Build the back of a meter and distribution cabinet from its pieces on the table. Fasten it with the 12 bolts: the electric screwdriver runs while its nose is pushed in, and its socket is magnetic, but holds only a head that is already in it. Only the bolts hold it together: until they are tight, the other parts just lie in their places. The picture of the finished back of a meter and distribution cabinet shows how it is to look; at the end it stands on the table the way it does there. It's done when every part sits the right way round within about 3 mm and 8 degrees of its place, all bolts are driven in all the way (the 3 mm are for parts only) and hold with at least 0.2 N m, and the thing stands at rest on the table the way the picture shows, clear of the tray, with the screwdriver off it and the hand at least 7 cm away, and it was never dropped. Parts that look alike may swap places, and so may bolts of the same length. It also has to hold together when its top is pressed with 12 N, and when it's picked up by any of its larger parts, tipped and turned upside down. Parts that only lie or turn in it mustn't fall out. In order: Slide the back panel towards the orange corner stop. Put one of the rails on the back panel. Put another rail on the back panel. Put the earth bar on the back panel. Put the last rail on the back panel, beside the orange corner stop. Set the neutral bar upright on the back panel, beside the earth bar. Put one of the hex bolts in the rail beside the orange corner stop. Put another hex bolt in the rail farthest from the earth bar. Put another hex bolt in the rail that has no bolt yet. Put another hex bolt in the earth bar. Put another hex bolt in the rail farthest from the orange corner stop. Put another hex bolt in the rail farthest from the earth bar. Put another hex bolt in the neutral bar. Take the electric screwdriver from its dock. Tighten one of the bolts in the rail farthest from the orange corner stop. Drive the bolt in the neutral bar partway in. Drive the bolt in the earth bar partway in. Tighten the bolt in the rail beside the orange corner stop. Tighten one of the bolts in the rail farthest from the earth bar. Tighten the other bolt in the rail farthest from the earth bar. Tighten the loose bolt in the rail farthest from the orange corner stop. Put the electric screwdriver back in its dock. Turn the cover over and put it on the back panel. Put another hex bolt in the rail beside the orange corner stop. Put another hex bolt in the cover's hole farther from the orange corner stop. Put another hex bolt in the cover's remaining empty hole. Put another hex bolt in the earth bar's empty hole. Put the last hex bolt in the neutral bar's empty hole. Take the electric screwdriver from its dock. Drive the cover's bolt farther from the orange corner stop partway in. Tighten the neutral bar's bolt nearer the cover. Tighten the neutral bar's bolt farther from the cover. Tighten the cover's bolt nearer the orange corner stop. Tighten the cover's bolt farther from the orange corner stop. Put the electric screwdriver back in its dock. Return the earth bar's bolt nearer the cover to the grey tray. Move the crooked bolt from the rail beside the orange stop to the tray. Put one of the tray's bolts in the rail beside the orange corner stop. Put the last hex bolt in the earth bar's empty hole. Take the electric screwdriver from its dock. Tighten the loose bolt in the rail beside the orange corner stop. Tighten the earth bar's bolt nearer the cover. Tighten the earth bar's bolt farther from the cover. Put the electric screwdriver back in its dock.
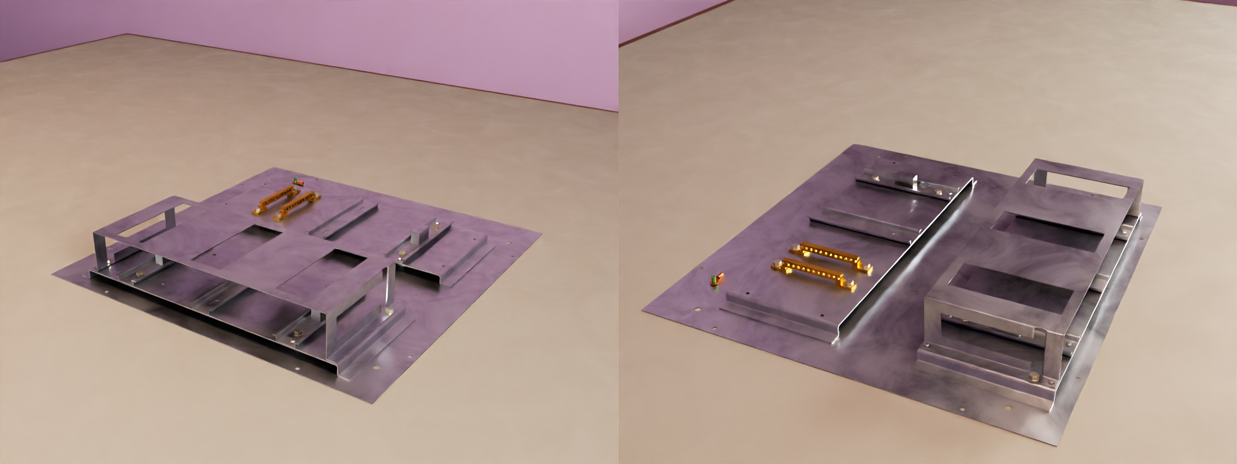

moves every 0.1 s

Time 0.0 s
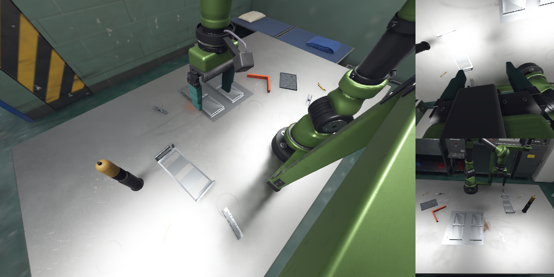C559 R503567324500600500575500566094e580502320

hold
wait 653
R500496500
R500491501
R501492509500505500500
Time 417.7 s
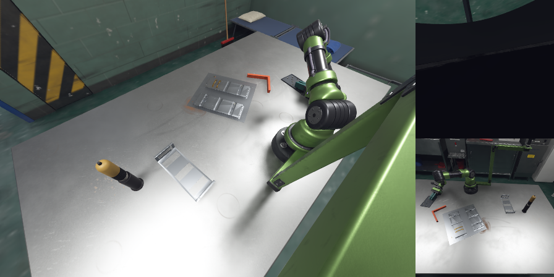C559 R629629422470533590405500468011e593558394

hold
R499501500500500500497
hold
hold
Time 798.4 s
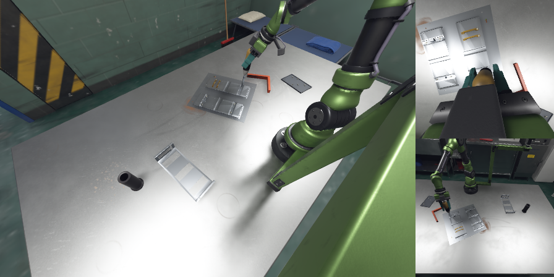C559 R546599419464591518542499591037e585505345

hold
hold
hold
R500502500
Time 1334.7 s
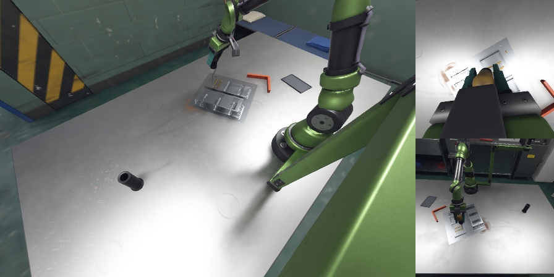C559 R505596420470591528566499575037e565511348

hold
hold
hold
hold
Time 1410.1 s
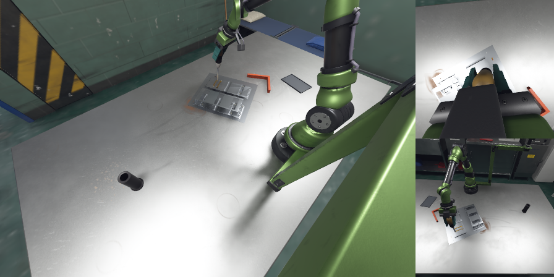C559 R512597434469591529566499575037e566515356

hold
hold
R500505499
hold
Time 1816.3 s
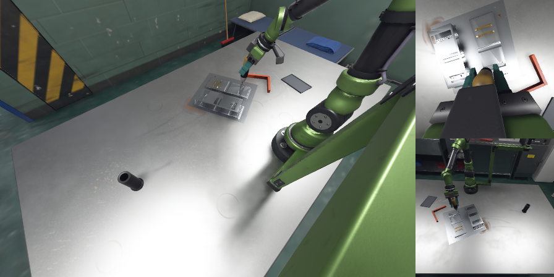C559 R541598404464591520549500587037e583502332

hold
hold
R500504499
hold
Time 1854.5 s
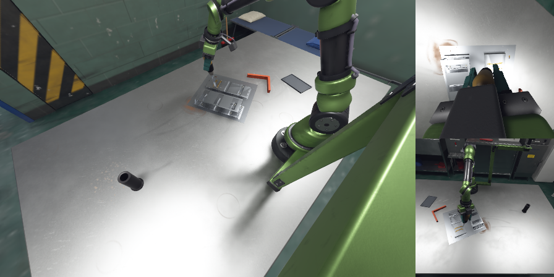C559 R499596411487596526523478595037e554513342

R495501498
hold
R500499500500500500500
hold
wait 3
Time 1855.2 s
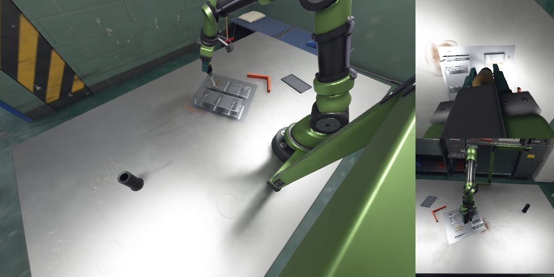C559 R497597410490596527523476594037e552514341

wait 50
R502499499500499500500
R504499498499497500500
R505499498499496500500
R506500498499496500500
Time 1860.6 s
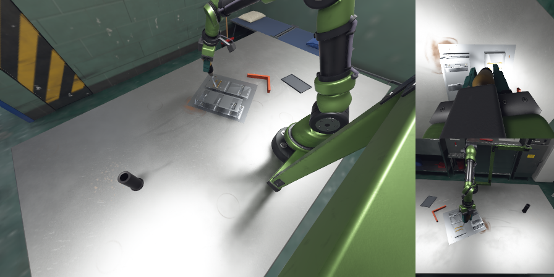C559 R499597410489596526519476595037e554513341

R504502499499497499500
R502502500
hold
hold
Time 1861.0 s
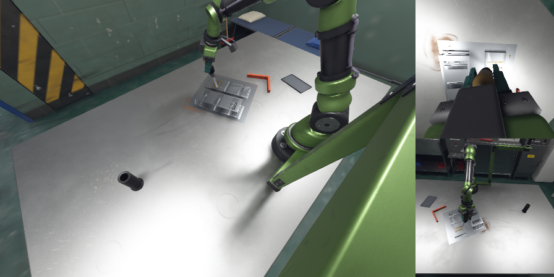C559 R500598410489596525516477596037e555513342

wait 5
R500501500
R500502500
R500502500
R500501501
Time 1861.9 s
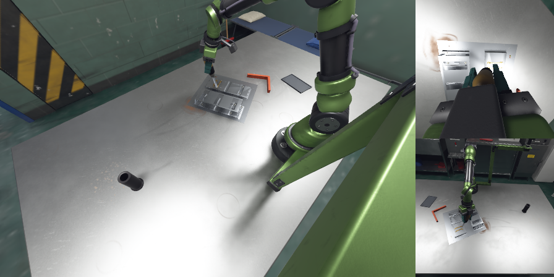C559 R500599410489596525516477596037e554513342

hold
R501500500
R501500500
hold
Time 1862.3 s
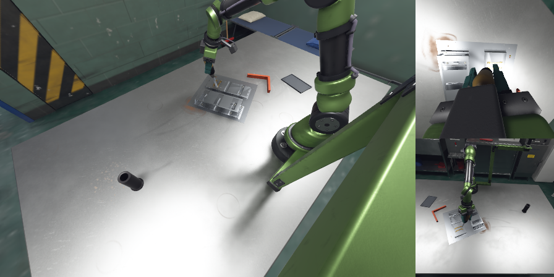C559 R500599410489596525516477596037e554513342

hold
R500500500
R500500500500500501500
hold
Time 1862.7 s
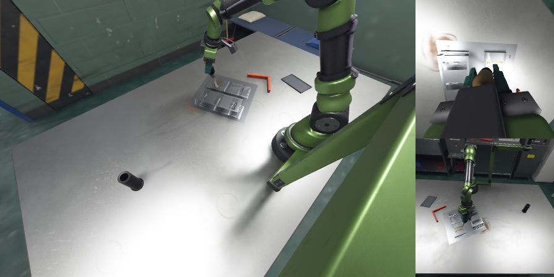C559 R500599410489596525516477596037e554513342

hold
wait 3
R499499500
R499498500
R498496499
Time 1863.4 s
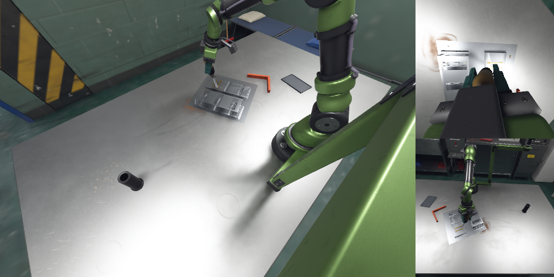C559 R500599410489596525516477596037e554513342

R498494499
R498492499
R498493499
R500494499499500501500
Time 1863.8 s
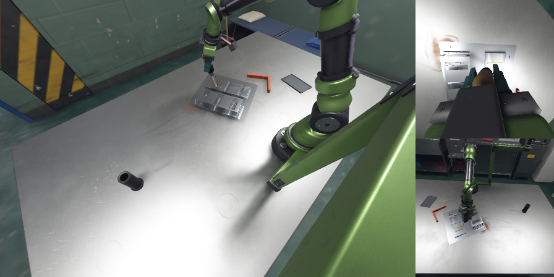C559 R499596409488596525516477596037e555513342

R503494501498499503500
R506495503497499504500
R508497504497500505500
R509498505496500506500
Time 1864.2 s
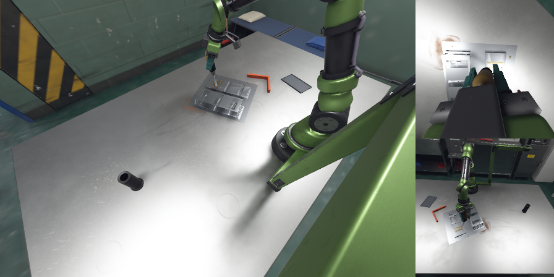C559 R502595411481596520517483597037e558512343

R509497505496499507500
R509497505496499507500
R509497505496499506500
R509497504496499506500
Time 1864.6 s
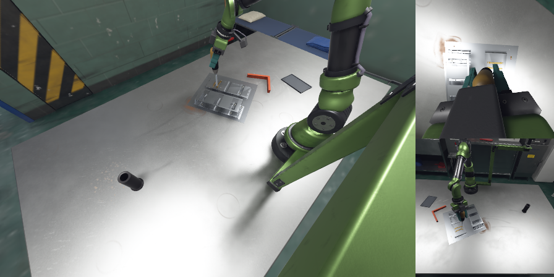C559 R506594413471595514517491598037e563511346

R510497504496500506500
R509497505496500506500
R508497505497499506500
R507498504497499505500
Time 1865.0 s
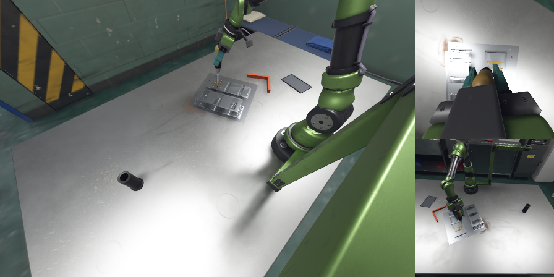C559 R510593415462592508516498599037e567510348

R504501503498500503500
R502503502
hold
hold
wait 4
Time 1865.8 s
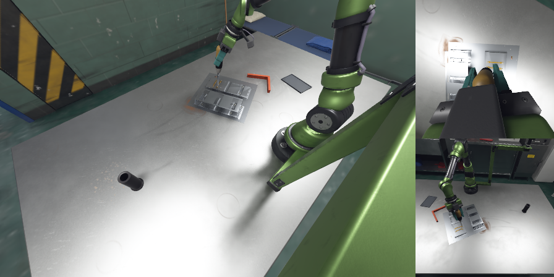C559 R510594416460592507517500599037e568510349

R500499500500500501500
hold
hold
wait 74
R500501500
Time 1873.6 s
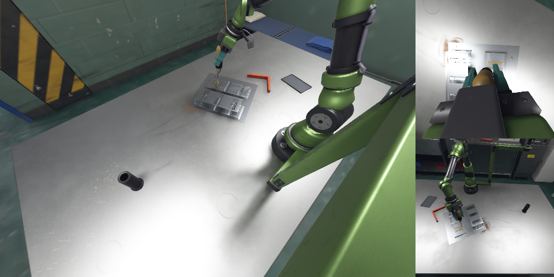C559 R510594416460591507517500599037e568510349

R499502500
R499502500
R499500500
hold
hold
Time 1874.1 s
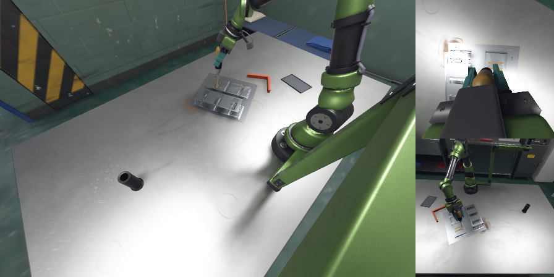C559 R510595416460591507517500599037e568511350

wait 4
R500500501
R500501501
hold
hold
R500500500
hold
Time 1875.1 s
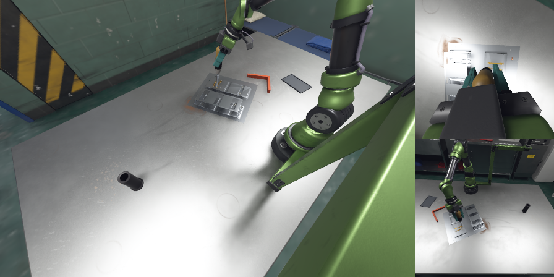C559 R510595416460591507517500599037e568511350

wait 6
R501499500
R502500500
R502500500
R501500499
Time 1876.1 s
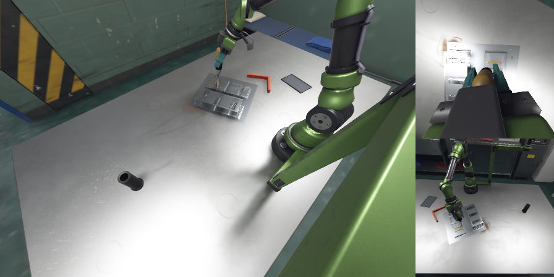C559 R510596416460591507517500599037e568511350

R501500499
hold
hold
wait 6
R500500501
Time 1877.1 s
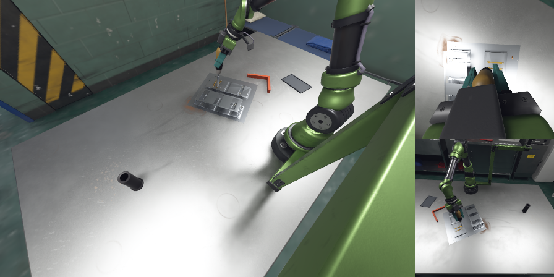C559 R511596416460591507517500599037e568511350

hold
hold
hold
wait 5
R499500500
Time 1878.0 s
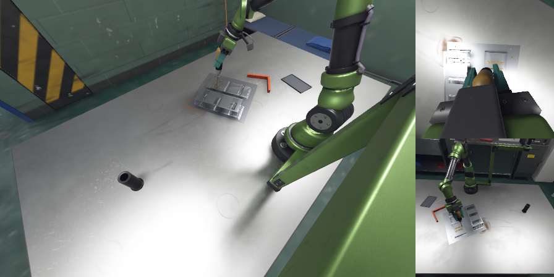C559 R511596416460591507517500599037e568511350

hold
R499501500
hold
hold
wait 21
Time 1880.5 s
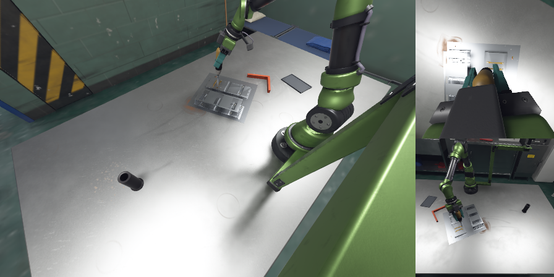C559 R510596416460591507517500599037e568511350

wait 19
R500502500
R500503500
R500504500
R499506500
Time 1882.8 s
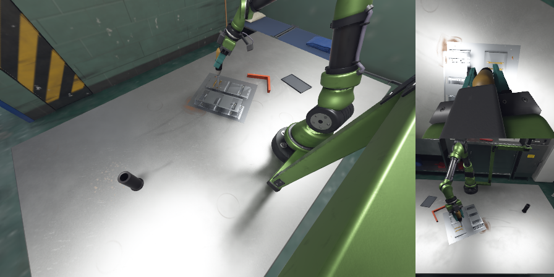C559 R510597416460591507517500599037e568511351

hold
R499504500
hold
R499504500
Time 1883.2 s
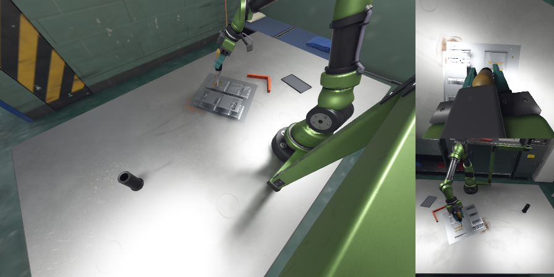C559 R510597416460591507517500599037e568511351

R499505500
hold
hold
hold
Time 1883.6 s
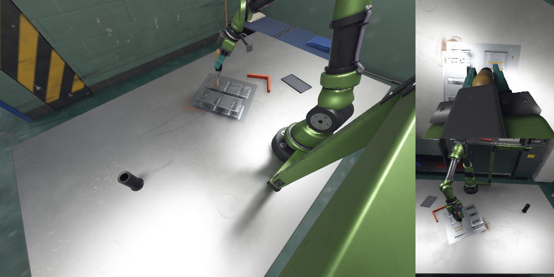C559 R510597416460591507517500599037e568511351

hold
hold
hold
R499504500
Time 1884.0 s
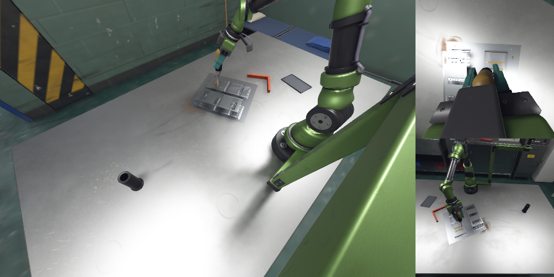C559 R510597416460591507517500599037e568511351

hold
hold
hold
R499504500
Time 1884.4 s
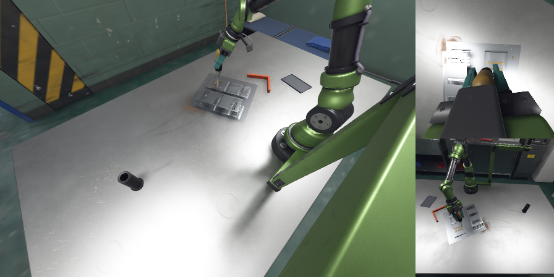C559 R510598416460591507517500599037e568511351

hold
hold
R500504500
hold
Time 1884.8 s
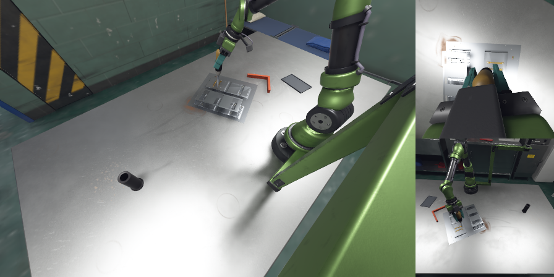C559 R510598416460591507517500599037e568511351

R499504500
hold
hold
hold
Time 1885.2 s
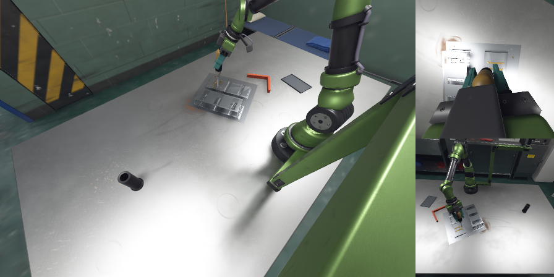C559 R510598416460591507517500599037e568511351

hold
hold
hold
hold
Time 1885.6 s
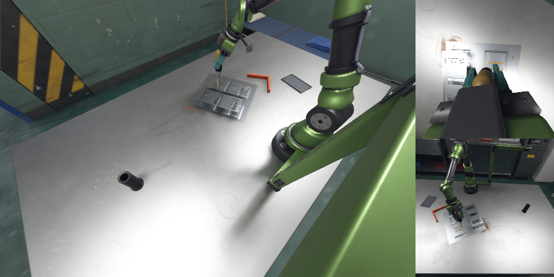C559 R510598416460591507517500599037e568511351

R500504500
hold
hold
hold
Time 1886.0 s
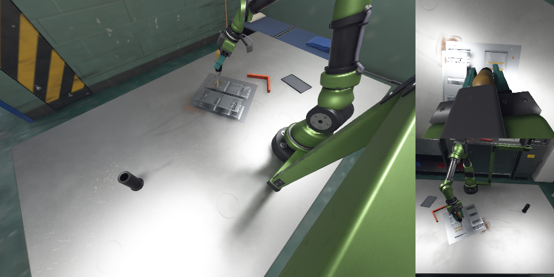C559 R510598416460591507516500599037e568511351

hold
hold
hold
hold
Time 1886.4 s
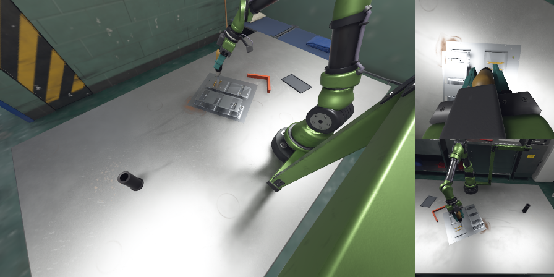C559 R510598416460591507517500599037e568511351

hold
hold
R499502500
R499500500
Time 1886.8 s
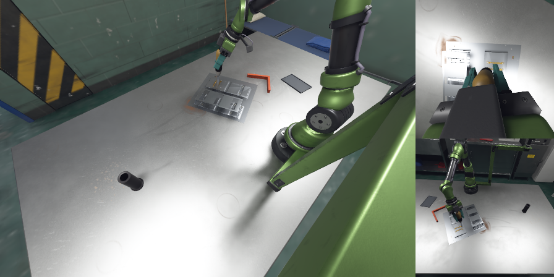C559 R510598416460591507517500599037e568511351

R499499500
R500499500
R500499500
R500499501
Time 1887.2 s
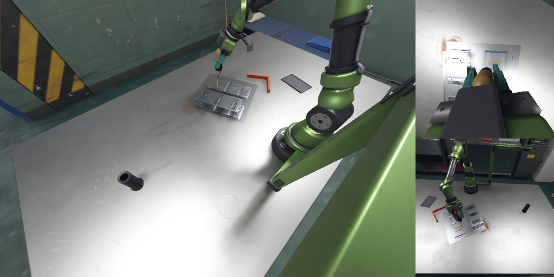C559 R510597416460591507517500599037e568511351

R499498501
hold
R499497500
hold
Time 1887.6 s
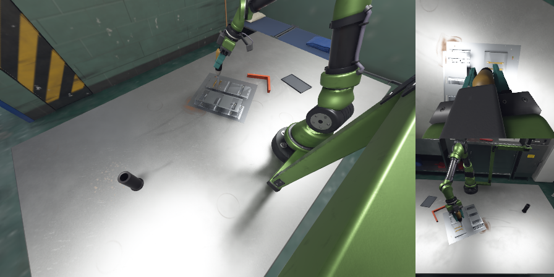C559 R510597416460591507517500599037e568511351

R500495500
R500494500
R500492500
R501492500
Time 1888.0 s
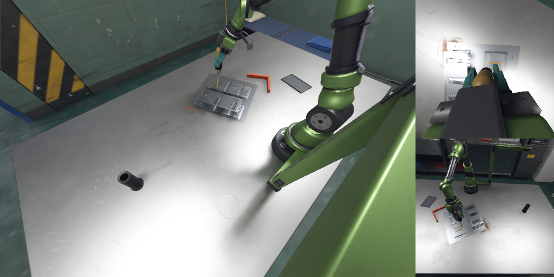C559 R510595416460591507517500599037e568511350

R501492500
R500494500
R499496500
hold
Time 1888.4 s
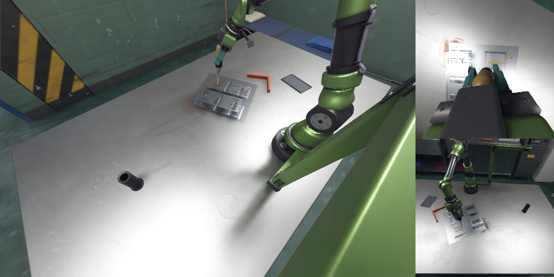C559 R510593416460591507517500599037e569510349

hold
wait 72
R501499502500503500500
R502498506500506500500
R504498511500513500500
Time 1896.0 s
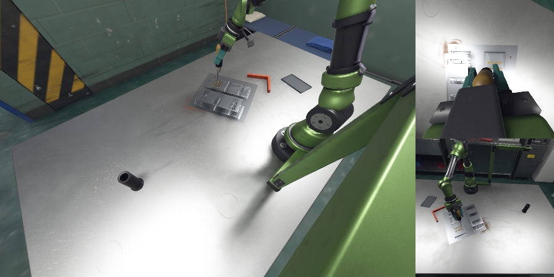C559 R510593417460591509521500598037e568510349

R506498517500519500500
R508498522500525500500
R510499527500530500500
R509500525500528500500e485505499
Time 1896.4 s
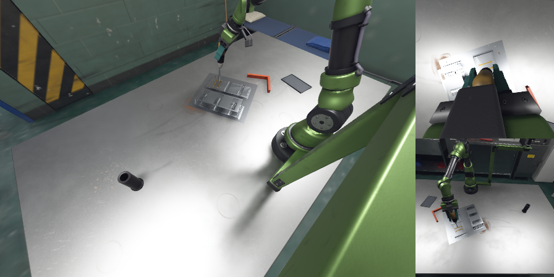C559 R514592427466591523555500583037e566511349

R507500521500523500500
R505502514501515500500
R504505508501508500500
R502504503500504500500
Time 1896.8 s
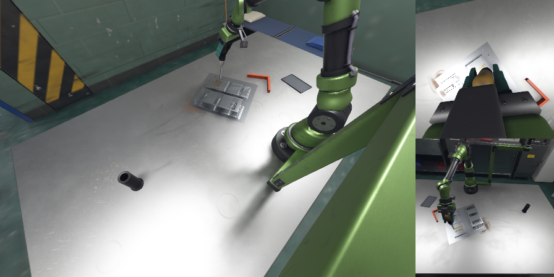C559 R516594433473591531574500567037e561513349

hold
hold
hold
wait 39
R500499500500502500500
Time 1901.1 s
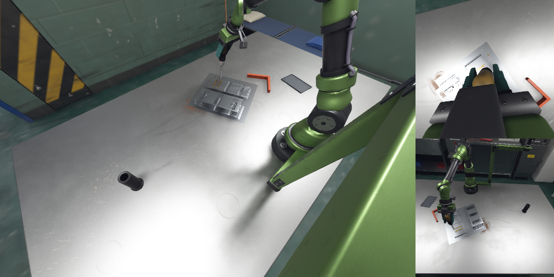C559 R516594433473591531575500566037e561513349

R501499500500505500500
R501500500500510500500
R502500501500516500500
R502500501500517500500
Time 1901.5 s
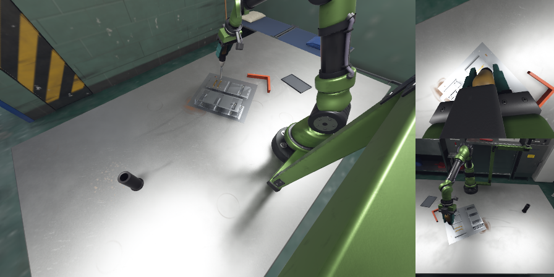C559 R517594434479591535586500551037e558513347

R502500501500514500500
R501499500500508500500
R500499500500503500500
hold
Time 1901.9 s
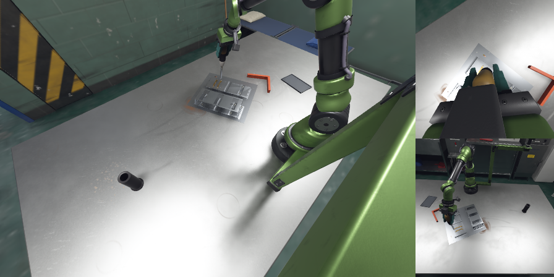C559 R517595434483591537591500541037e555514346

hold
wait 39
R500499499
R501500497500497500500
R501500496500494500500
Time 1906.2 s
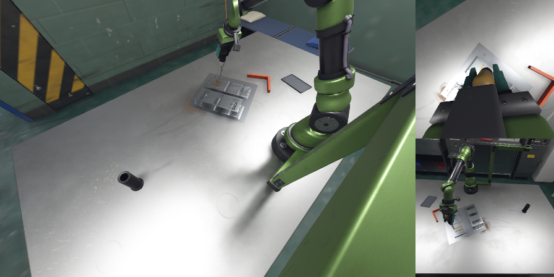C559 R517595433482591537590500545037e556514346

R501501496500494500500
R502502497500496500500
R501502498
hold
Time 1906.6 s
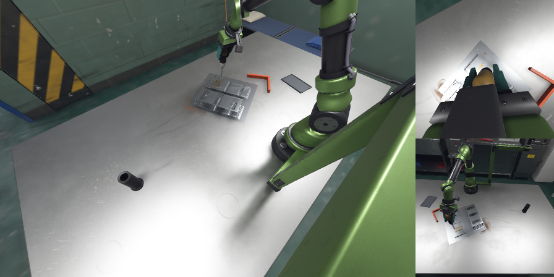C559 R518596432480591536587500549037e558513346

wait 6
R500500500
R500501500
hold
R500500499
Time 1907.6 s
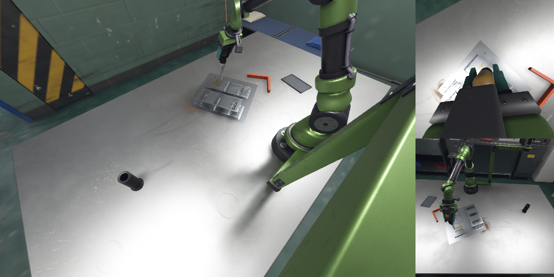C559 R518596432480591536587500549037e558513346

hold
R500501499
hold
hold
